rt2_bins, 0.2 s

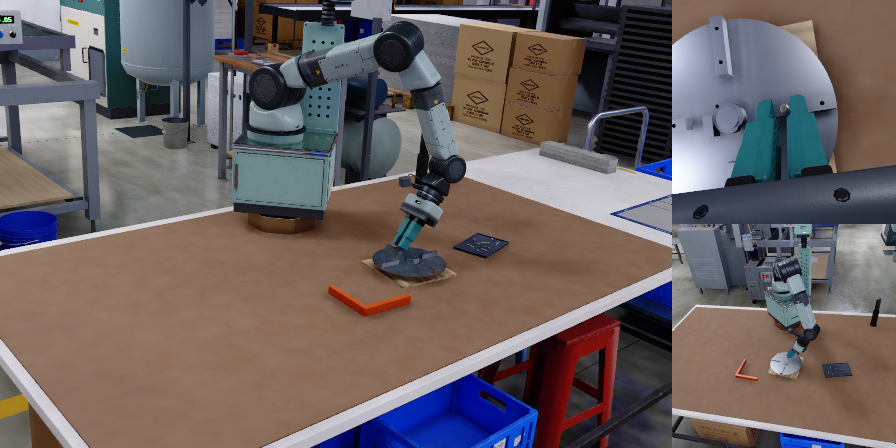R 207 330 51, 36 -44 -82, -77 -63 -1, 12. Camera 1976 261 739, -94 -5 -35, -8 99 7

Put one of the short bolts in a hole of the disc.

0 131 124 131 128 128 128 222
